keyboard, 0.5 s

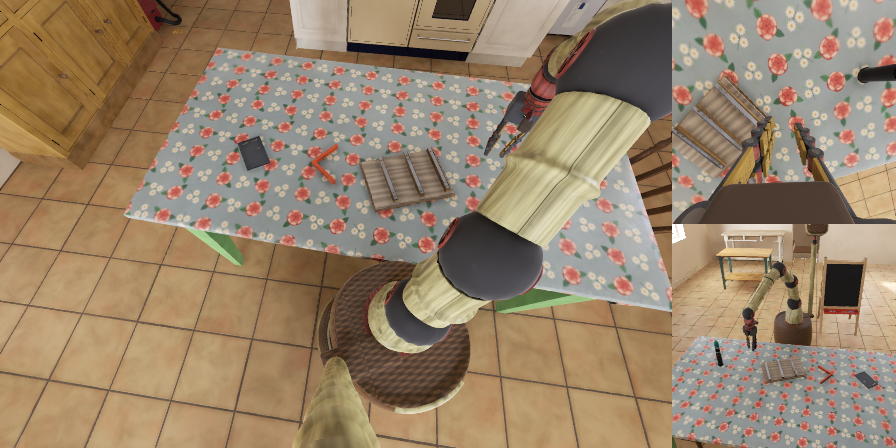R 504 652 545, 2 100 -1, 89 -2 -46, 32. Base. Camera 1623, 0 91 40, 100 0 0

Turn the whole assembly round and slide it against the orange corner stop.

> a100 f50 w19 q19
